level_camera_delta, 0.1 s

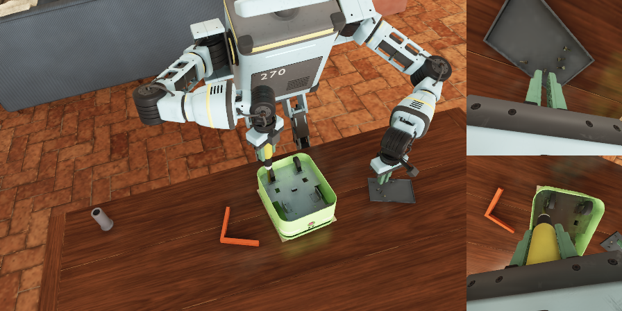R -5 839 693, 0 100 0, 73 0 68, 36. L 394 1069 717, 0 100 0, -93 0 -37, 10. Base. Camera 1862, -10 77 63, 99 13 0

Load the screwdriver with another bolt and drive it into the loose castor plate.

R500504501500500500490 L500511500500500500500 B500500500
